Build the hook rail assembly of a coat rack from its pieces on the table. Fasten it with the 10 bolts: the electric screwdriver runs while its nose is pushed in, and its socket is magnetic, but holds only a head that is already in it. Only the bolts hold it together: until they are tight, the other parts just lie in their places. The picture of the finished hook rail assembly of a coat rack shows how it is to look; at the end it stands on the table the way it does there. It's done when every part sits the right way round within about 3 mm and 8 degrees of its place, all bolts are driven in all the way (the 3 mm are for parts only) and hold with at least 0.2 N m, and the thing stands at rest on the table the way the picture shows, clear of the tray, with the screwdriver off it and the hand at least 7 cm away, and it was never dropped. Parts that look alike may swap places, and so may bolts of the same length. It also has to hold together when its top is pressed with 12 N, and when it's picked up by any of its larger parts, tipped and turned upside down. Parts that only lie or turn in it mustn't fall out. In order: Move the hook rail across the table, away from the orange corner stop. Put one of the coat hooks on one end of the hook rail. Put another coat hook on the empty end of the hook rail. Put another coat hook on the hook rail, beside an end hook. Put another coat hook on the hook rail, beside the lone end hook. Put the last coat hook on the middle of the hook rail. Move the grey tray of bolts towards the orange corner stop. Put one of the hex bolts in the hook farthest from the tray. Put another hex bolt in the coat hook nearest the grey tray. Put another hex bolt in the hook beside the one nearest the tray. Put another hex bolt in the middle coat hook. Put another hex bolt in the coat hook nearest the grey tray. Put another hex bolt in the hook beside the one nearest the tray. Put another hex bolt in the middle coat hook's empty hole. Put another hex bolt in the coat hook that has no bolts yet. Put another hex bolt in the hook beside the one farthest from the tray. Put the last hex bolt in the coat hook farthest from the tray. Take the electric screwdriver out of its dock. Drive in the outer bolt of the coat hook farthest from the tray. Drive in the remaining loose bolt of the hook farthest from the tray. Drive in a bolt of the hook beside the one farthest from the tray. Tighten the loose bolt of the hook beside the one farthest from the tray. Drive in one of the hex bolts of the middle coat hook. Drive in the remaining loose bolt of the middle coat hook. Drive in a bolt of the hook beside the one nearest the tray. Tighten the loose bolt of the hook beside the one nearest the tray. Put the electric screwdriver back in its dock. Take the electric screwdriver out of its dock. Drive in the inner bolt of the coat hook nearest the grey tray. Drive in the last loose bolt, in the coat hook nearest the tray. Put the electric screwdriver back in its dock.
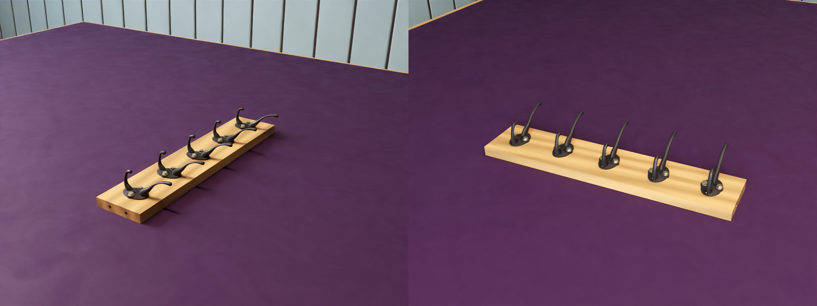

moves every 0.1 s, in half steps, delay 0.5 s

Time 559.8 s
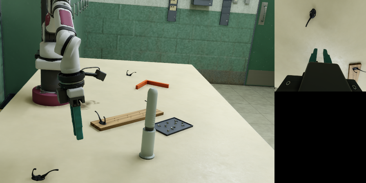C518 R463601453514599502463503593020

R461526463494514499500
R476526473494508499500
R488522485
R497514494
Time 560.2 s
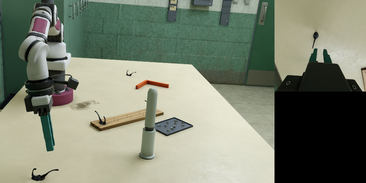C518 R448604440518598496487506599020

R502506498
hold
hold
hold
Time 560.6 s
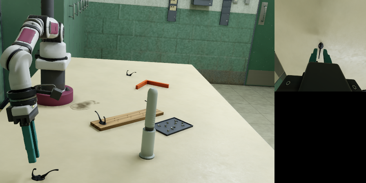C518 R440609434518598492497509600020

hold
hold
hold
hold
hold
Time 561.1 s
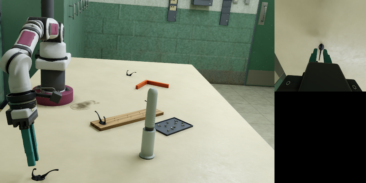C518 R440610433518598491497510599020

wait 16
R500504500500502500500
R500514502500504500500
R500524502500504500500
R500528502
R502526500500502500500
R502520500
R502514500
R500510500
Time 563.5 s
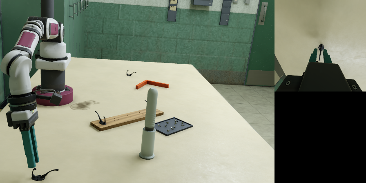C518 R440612433518598491498510599020

R500508498
hold
hold
hold
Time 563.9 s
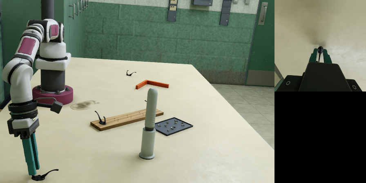C518 R441617434518598490499510600020

R500498500500500500480
hold
R500500500
hold
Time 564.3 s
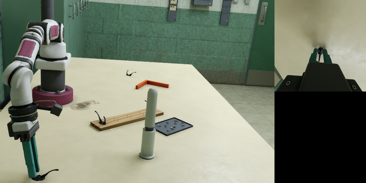C518 R441619433518598490499510600020

hold
hold
hold
hold
hold
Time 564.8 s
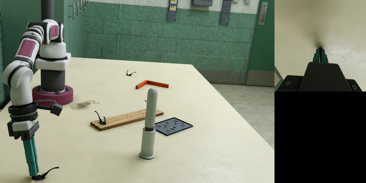C518 R441618433518598490499510600004

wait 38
R502494502
R504480501500498500500
R513468508500494500500
R533466518500488502500
R554468531502480502500
R572470541502470502500
R579474549500464502500
R577480553500462504500
R573484555500462504500
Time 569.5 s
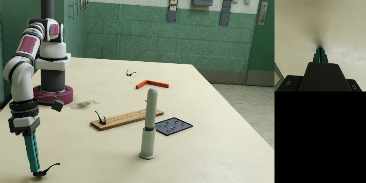C518 R441616434518598491498510599004

R572484558500460502500
R570486562502460502500
R570488564502462502500
R569490566500462502500
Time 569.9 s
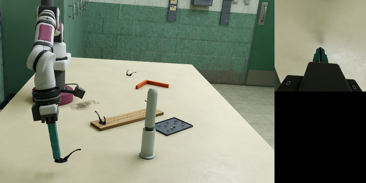C518 R456608441518598494478510597004

R567492568500460502500
R566494572502460502500
R562496575502462502500
R556496576500462500500
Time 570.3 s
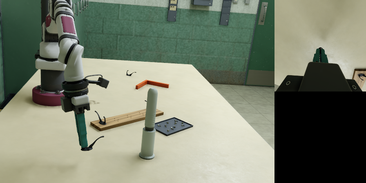C518 R472605453516599498451510587004

R552496576500460500500
R548496577502460502500
R544498579502462502500
R542498581500462500500
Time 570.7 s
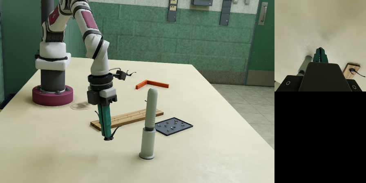C518 R486603467514599502429509570004

R540498582500460500500
R537496582502460502500
R533500585502462502500
R527502585502462502500
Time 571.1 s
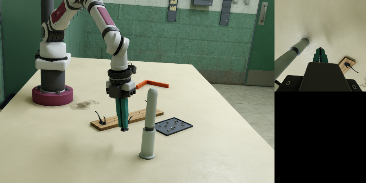C518 R498603483512599506412508547004

R523502584502460502500
R520502580502460500500
R518504580502462500500
R514506579502462502500
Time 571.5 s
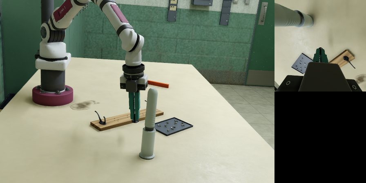C518 R507602500509599508402507520004

R510510577500462502500
R508512578502462502500
R504514578502462502500
R501518572502464504500
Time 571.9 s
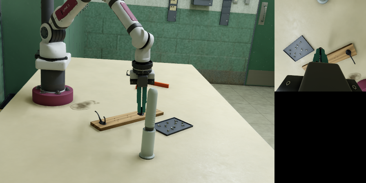C518 R513602518505599510401506492004

R498526565505468505500
R496532551505476505500
R498534531504488503500
R500530512502496502500
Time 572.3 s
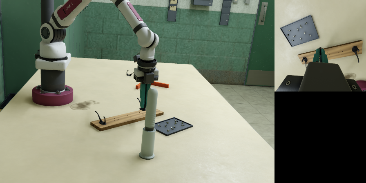C518 R516604535501599511406505465004

R502520502
R502512500
hold
hold
